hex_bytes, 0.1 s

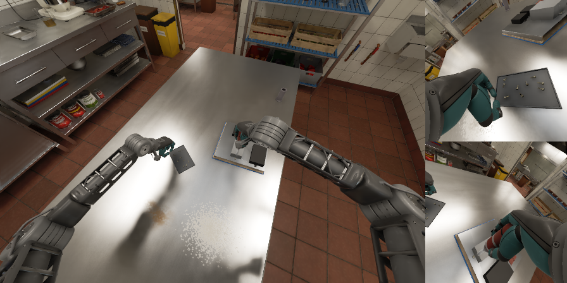R 119 513 315, 0 100 -3, -20 3 98, 27, tips 15 26 124, 24 67 125, 6 68 126, -11 43 56. L -234 683 348, -4 100 -8, -48 -8 -87, 2, tips 18 -35 107, 18 -59 108, 7 -44 74, -10 -40 66. Base. Head 1 58. Camera 1478, 0 85 52, 100 0 0

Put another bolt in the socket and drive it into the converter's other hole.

800800800800800800E12800800800800800800800800800800800800800800800800800800FAE800800800800800800800800800800800800800800800800800
